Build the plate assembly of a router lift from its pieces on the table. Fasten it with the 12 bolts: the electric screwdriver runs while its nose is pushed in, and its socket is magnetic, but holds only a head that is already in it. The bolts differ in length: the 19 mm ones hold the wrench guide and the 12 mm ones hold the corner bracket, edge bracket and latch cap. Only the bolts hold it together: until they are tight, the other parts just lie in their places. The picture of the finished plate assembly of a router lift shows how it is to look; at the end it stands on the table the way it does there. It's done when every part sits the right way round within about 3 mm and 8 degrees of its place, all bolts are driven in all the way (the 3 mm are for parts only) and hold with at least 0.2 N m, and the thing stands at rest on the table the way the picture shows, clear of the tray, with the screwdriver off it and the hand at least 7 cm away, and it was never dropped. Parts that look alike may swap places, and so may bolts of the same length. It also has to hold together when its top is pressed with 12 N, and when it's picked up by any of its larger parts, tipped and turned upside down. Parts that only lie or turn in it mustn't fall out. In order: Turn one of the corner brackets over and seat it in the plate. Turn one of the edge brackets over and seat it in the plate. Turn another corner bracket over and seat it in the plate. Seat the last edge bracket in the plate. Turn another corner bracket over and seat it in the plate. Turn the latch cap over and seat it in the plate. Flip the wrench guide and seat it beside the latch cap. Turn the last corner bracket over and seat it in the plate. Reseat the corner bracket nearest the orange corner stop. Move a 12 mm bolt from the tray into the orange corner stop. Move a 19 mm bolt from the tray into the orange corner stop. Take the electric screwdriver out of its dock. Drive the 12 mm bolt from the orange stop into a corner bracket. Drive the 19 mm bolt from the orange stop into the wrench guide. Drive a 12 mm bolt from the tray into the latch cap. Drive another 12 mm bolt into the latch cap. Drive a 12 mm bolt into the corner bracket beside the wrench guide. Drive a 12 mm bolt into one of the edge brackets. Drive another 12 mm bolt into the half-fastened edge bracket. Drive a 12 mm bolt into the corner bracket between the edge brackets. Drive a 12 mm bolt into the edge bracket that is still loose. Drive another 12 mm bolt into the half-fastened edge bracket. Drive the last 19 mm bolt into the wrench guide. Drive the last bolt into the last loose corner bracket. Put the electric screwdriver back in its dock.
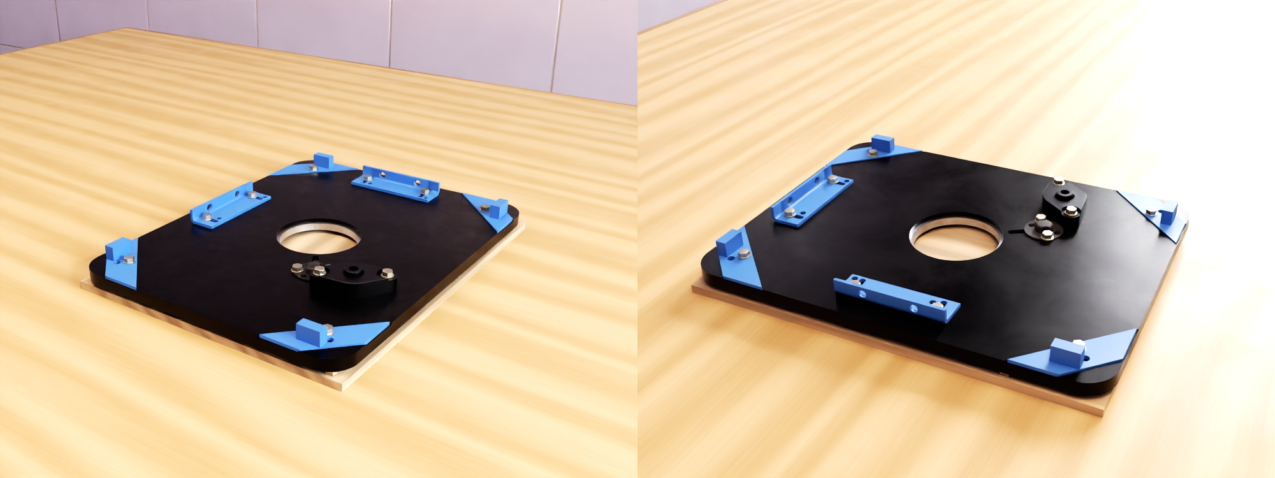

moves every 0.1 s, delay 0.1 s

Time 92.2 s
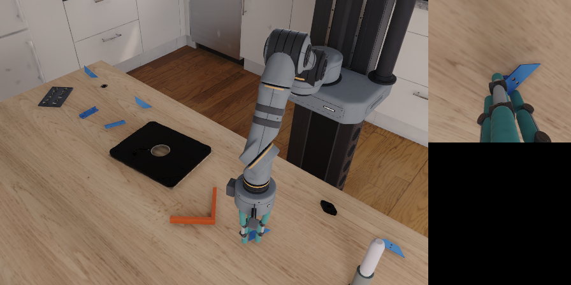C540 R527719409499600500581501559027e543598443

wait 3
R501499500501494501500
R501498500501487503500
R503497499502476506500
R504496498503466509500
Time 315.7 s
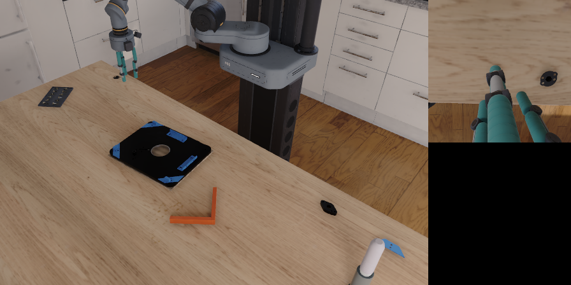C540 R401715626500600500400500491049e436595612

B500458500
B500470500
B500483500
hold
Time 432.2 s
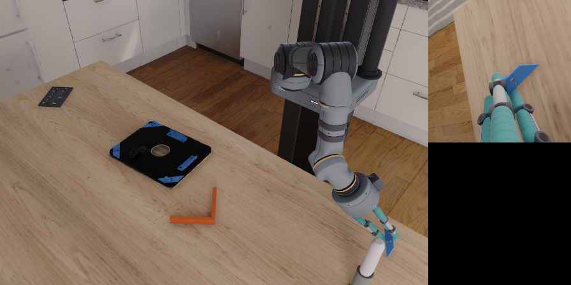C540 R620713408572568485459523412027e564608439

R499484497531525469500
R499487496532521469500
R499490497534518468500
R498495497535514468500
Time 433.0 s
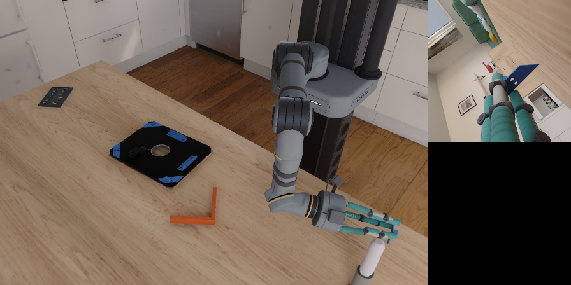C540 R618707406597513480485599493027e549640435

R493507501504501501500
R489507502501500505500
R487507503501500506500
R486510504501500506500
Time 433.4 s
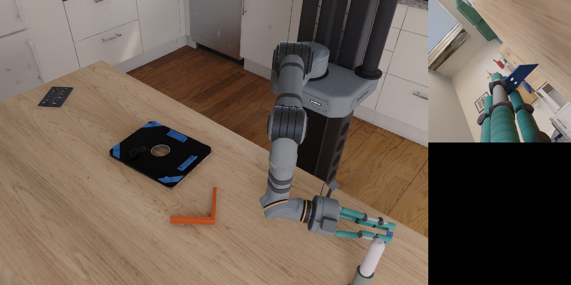C540 R616709406597511479489599503027e546644435

R487513505501500507500
R489515505502499508500
R491515505502499508500
R493515504501499508500
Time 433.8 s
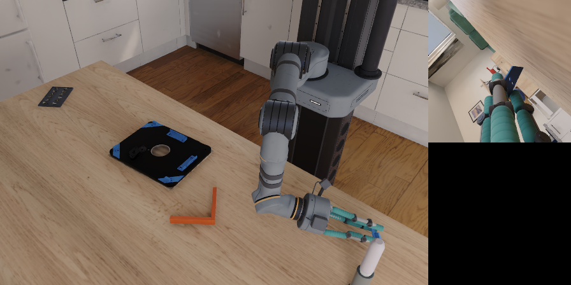C540 R608714407595522479479598505027e541641437

R493514501501500507507
R495511501501500505500
R497507501501500504517
hold
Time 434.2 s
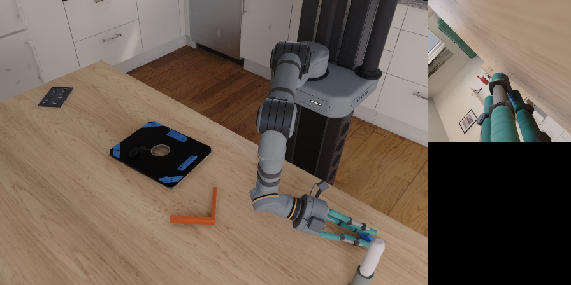C540 R606719408593529480471596507029e541640437

hold
R500500500
hold
hold
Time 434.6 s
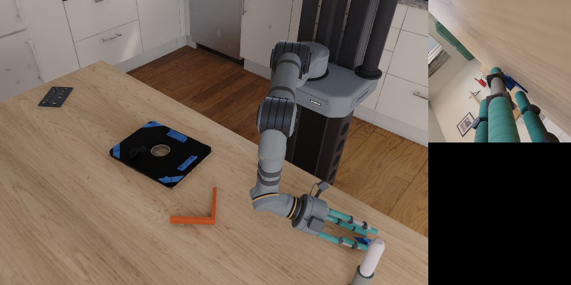C540 R606720408593531480470595507044e541639437

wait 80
R500498500
R500494500
R500489500500499501500
R500487500501499503493
R501488501502498507500
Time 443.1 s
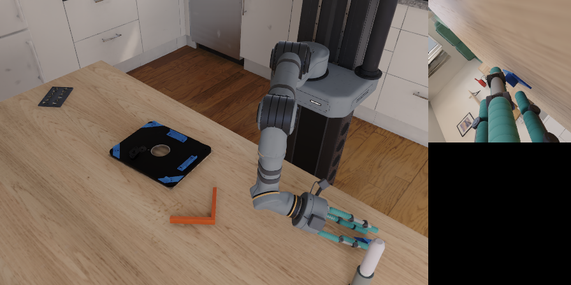C540 R606716408593532480469595507044e541634437

R502489501504496510500
R502493501505495514500
R501498501506494517500
R502501501506493519500
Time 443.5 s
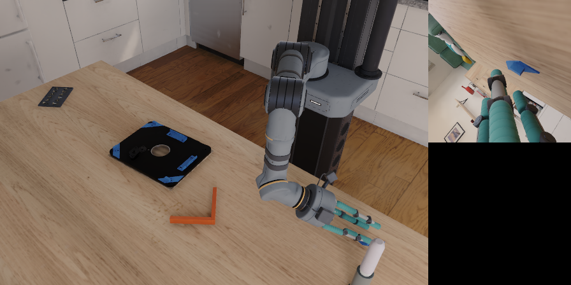C540 R606713409587549488452587510038e547619437

R502502500506493521500
R502502500505494522500
R501501500503494522500
R501501501502494522500
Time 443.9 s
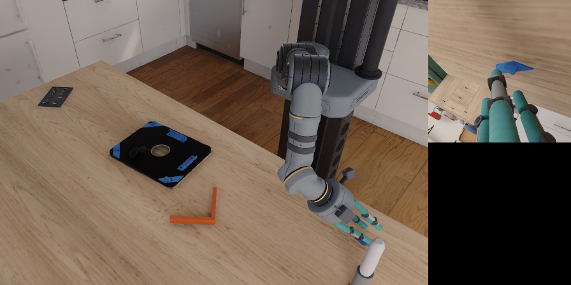C540 R607713409571570499430571511038e557609438

R501501500501495523500
R501501500500495524500
R500500500499495523500
R500500499498495523500
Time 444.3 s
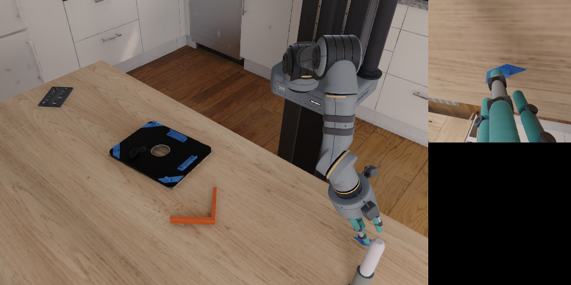C540 R607713409540591505409540505038e576598441

R500500499497495523500
R500500500497495521500
R500500500497496518500
R500501500498497513500
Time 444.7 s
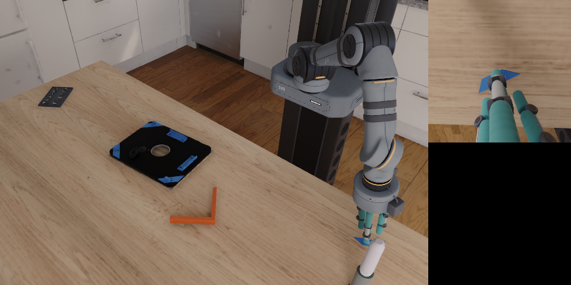C540 R607713408514599502401514499038e588594444

R499501500498498509500
R499501500499499505500
R500500501
hold
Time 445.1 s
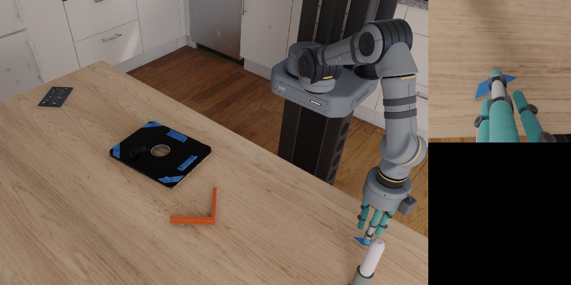C540 R607713408500600500400500496037e596594445

hold
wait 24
R500501500500500500486
R500505500
R500509500500499500500
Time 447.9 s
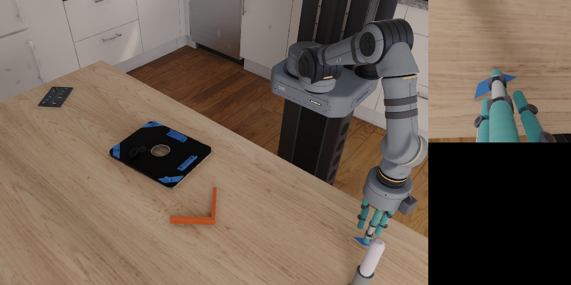C540 R606713408500600500400500495035e596594444

R500514500
R500515500500499500500
R500514500
R499511499
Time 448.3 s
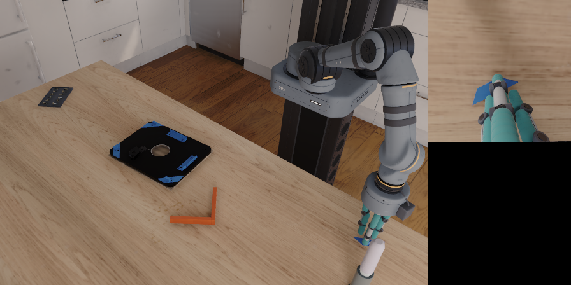C540 R606719408500600500400500494024e597598442

R499507500
R500503500
hold
hold
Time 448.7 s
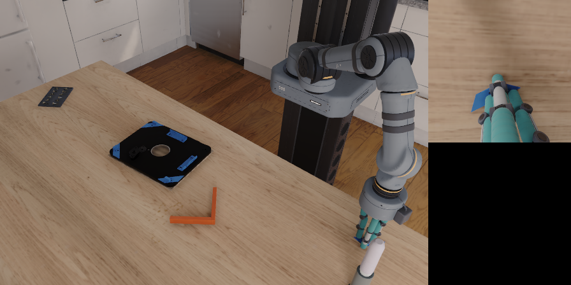C540 R606722408500600500400500494024e597600441

R500500500500500500485
hold
hold
hold
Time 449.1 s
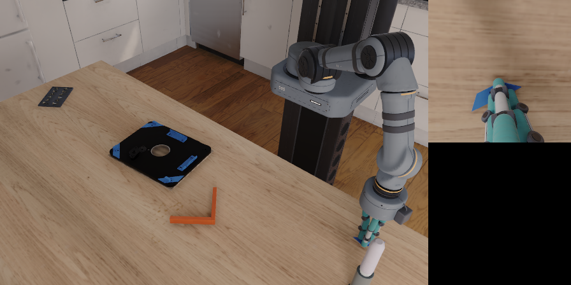C540 R606722408500600500400500494011e597600441

R500500500500500500496
hold
R500499500
R500496500
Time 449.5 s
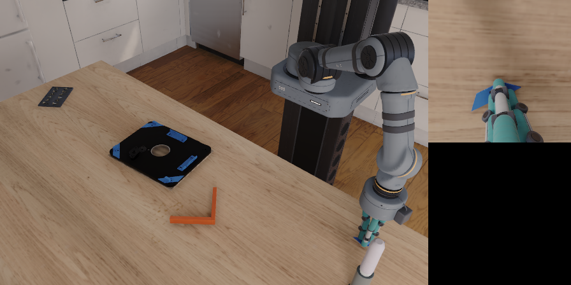C540 R606722408500600500400500494010e597600441

R500491500
R500483500
R500479501
R500481501
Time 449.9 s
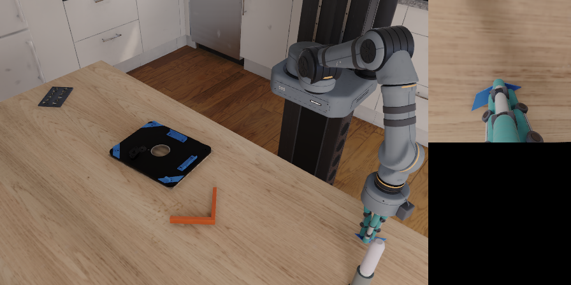C540 R606715408500600500400500494010e596595444

R500487501
R500494500
hold
hold
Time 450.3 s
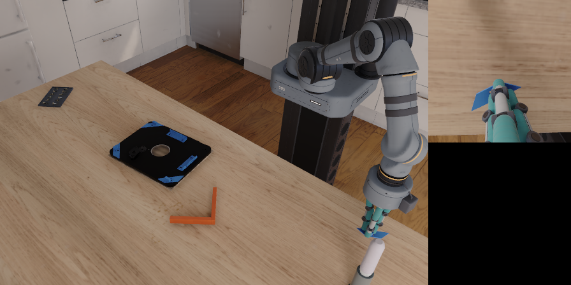C540 R606712408500600500400500494010e596593445

hold
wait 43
R499500500500497500500
R498499500500492500500
R496499500500484500500
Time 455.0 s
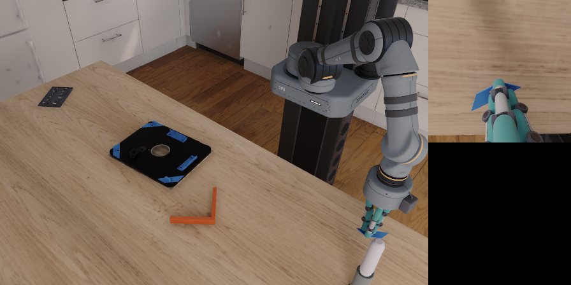C540 R606712408500600500401500489010e596593445

R493499501500475500500
R490499501500467500500
R488498501500461500500
R488498501500458500500
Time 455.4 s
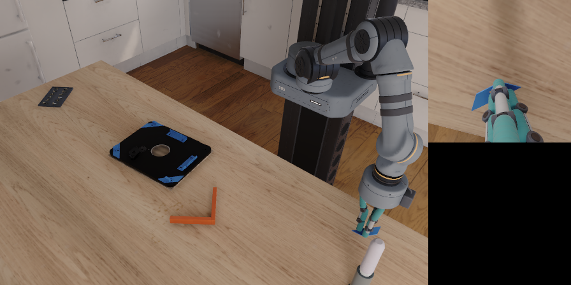C540 R602711409500600500416500445010e592592446

R488498501501457500500
R489498500501457501500
R489498500500456501500
R488498500500456500500
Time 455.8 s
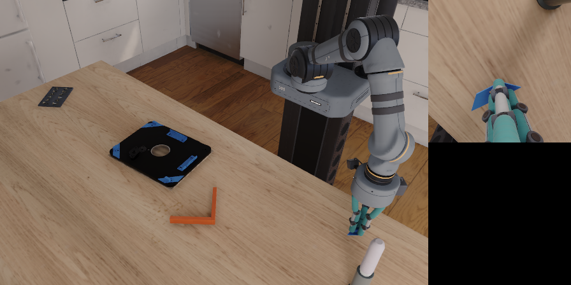C540 R597711409499600500467500406010e588592447

R488498501501457500500
R489499501501460500500
R490500500500465500500
R493500500500473500500
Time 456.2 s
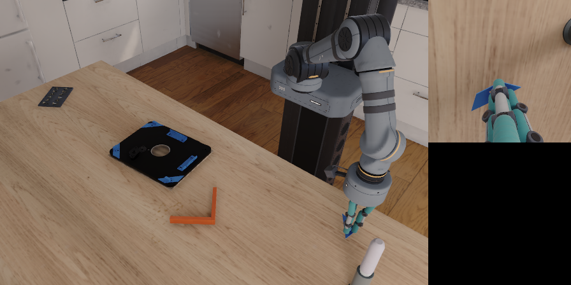C540 R593710409499600500519501402010e585592447

R495499500500482501500
R497499500500490501500
R499500500500496500500
R500500501500499500500
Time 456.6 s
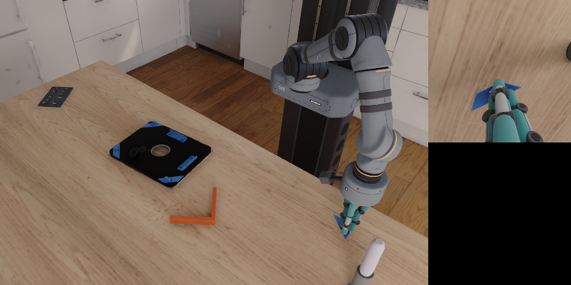C540 R591710409498600500542501409010e583592447

R500500500
hold
R500500500
B500497500
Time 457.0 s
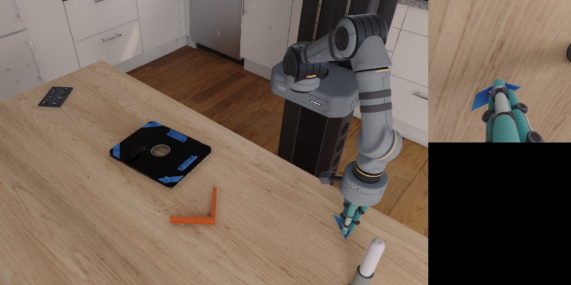C540 R591710409498600500542501409010e583592447

B500490500
B500481500
B500473500
B500465500
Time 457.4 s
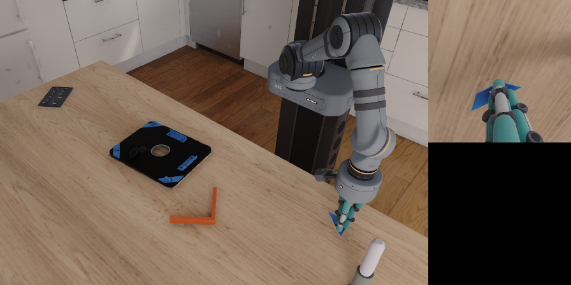C540 R587710413498600500542501409010e580592450

B500458500
B500452500
B500446501
B500441501
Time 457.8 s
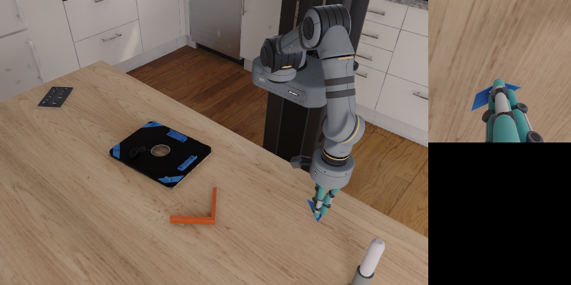C540 R571710428498600500542501409010e563592466

B500437500
B500433500
B499430500
B499429500
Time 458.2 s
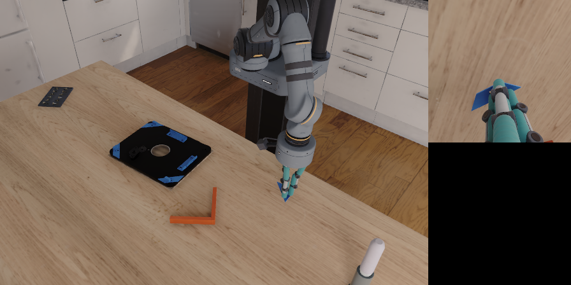C540 R550710447498600500542501409010e542592485

B500429500
B500430501
B500431501
B500432501
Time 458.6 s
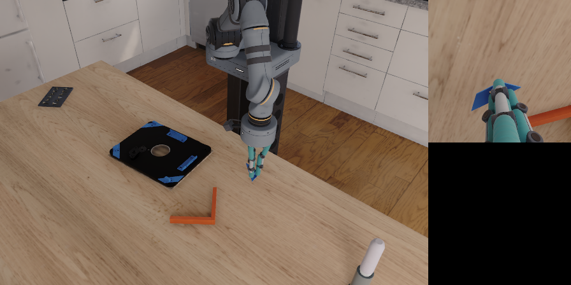C540 R528710467498600500543501410010e519592506

B499436500
B499441500
B500445500
B500452500
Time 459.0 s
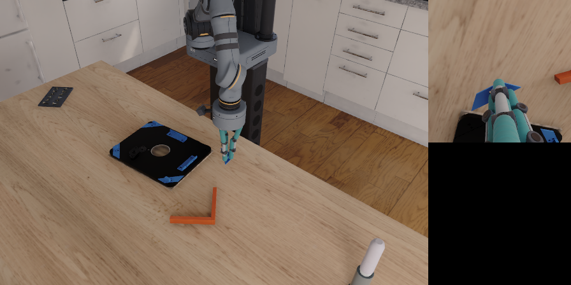C540 R508710485498600500543501410010e500592523

B500459500
B500466500
B500474500
B500481500
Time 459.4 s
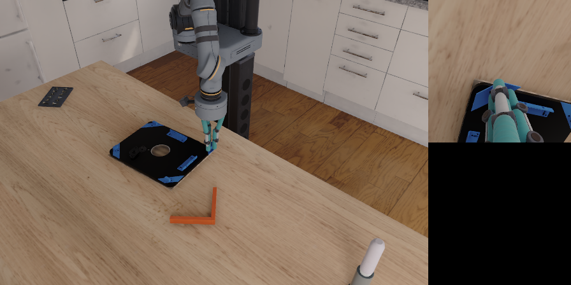C540 R497710496498600500543501410010e488592534

B500490500
hold
hold
hold
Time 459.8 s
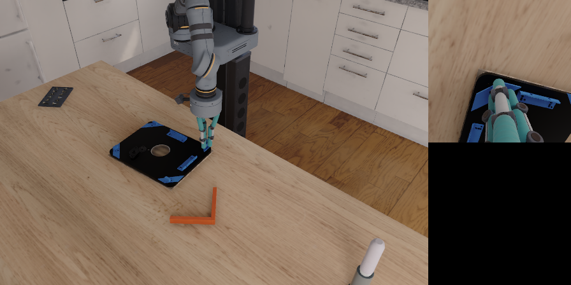C540 R495710497498600500543501410010e486592536

hold
hold
hold
hold
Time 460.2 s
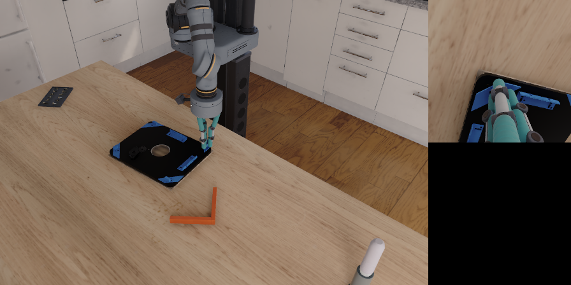C540 R495710497498600500543501410010e487592535

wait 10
R500502501500500499500
R499504502500500498500
R499505502500500498500
R499505502501500498500
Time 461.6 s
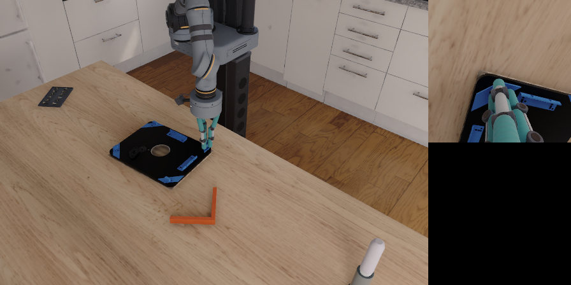C540 R495711498500600500543500410010e486592535

R499506501501500497500
R498506501500500497500
R498505502500500498500
R499505503500500498500
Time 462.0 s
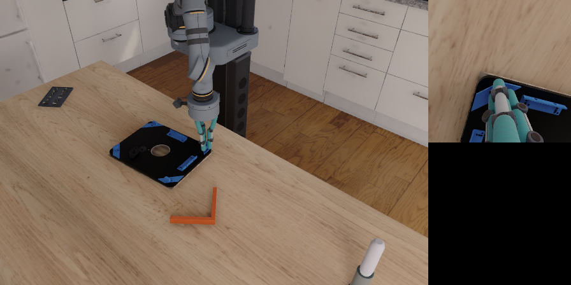C540 R494714498503600501543499410010e484594534

R500505502500500497500
R499505501501500496500
R499504500501500495500
hold
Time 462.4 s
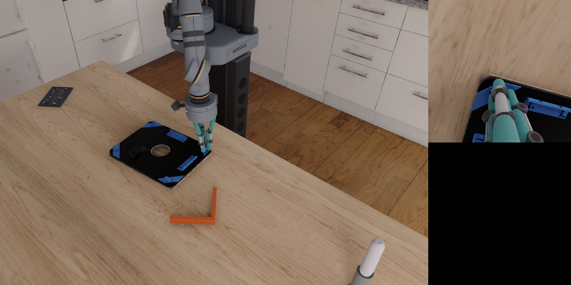C540 R494716499508600502543498410010e481595533

R500502500
hold
R500502499
hold
